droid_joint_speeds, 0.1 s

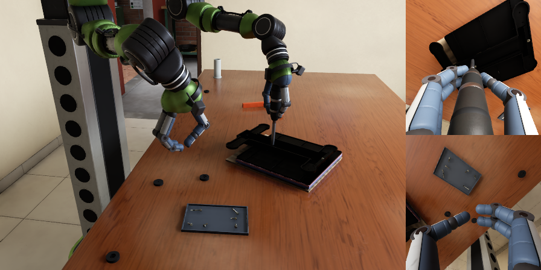R joints 41 -8 104 37 -94 93, 372 -392 172, -2 -5 -100, -65 -76 5, 9, tips 0 -14 130, 12 13 131, -12 13 131. L joints -27 16 71 21 -53 143, 547 -51 146, 0 2 -100, 57 -82 -2, 20, tips 0 19 144, 12 -17 146, -12 -20 146. Torso joints 798. Base. Camera 600 -1011 511, -25 87 -42, 96 27 -2

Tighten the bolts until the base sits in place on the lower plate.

[0.00, 0.00, 0.00, 0.00, 0.00, 0.00, 0.92, 0.000, 0.000, 0.000, 0.000, 0.000, 0.000, 0.000, 0.000, 0.000, 0.00, 0.03, -0.06, 0.01, 0.03, -0.01, 0.96, 0.000, 0.000, 0.000, 0.000, 0.000, 0.000, 0.000, 0.000, 0.000, 0.000, 0.000, 0.000, 0.00]
